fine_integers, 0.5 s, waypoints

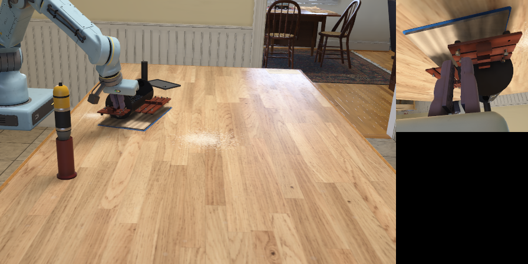R 545 -291 79, 10 37 -92, -97 23 -2, 10. Base. Camera 844 -1648 488, -3 94 -34, 100 4 3
54459,-29119,7893,-17477,21983,3279,1001,0,0,0

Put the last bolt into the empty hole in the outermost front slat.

60231,-17445,14114,-12845,25653,1762,1002,-2,-1,0
